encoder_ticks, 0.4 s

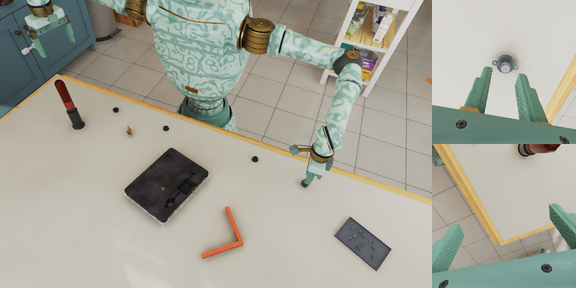R joints 154 78 -115 115 -123 138 -94, 400 -400 1052, 0 0 -100, 98 -20 0, 110. L joints 107 93 -108 97 -119 91 -111, 394 563 816, 0 1 -100, -100 -3 0, 31. Torso joints 225. Base. Camera 1048 448 1671, -59 -21 -78, -39 92 4
3797,2941,735,3355,644,3620,978,110,3269,3107,816,3154,691,3081,790,31,225,0,0,2048

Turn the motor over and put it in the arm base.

3797,2941,735,3355,644,3620,978,110,3269,3107,816,3154,692,3081,790,34,225,0,0,2048
